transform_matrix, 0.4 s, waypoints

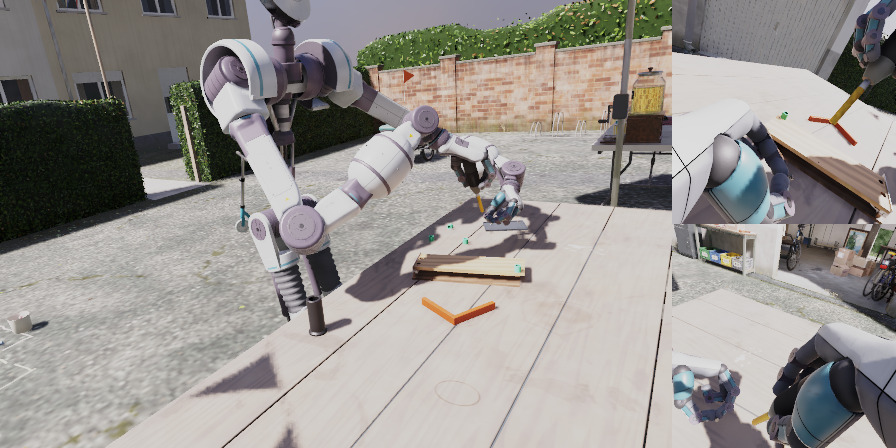R 556 180 1025, -4 37 -93, 98 19 4, 25, tips 23 36 153, 34 79 153, 9 82 153. L 558 309 854, -41 -70 -58, -85 52 -3, 0, tips 24 -51 133, 28 -66 135, 9 -56 80. Base. Camera 1056 -1065 1352, -61 73 -31, 78 61 -11
right matrix: -0.187 0.982 -0.037 0.556 0.908 0.187 0.374 0.180 0.374 0.036 -0.927 1.025; gripper: 0.025; thumb: 0.023 0.036 0.153; index: 0.034 0.079 0.153; middle: 0.009 0.082 0.153
left matrix: -0.329 -0.853 -0.406 0.558 -0.484 0.521 -0.703 0.309 0.811 -0.035 -0.584 0.854; gripper: 0.000; thumb: 0.024 -0.051 0.133; index: 0.028 -0.066 0.135; middle: 0.009 -0.056 0.080
base: 0.000 0.000 0.000

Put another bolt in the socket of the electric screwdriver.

right matrix: -0.187 0.982 -0.036 0.556 0.909 0.187 0.373 0.180 0.373 0.037 -0.927 1.027; gripper: 0.009; thumb: 0.025 0.061 0.145; index: 0.032 0.069 0.150; middle: 0.008 0.069 0.147
left matrix: -0.155 -0.969 -0.195 0.562 -0.466 0.245 -0.850 0.285 0.871 -0.041 -0.489 0.862; thumb: 0.025 -0.054 0.131; index: 0.029 -0.062 0.133
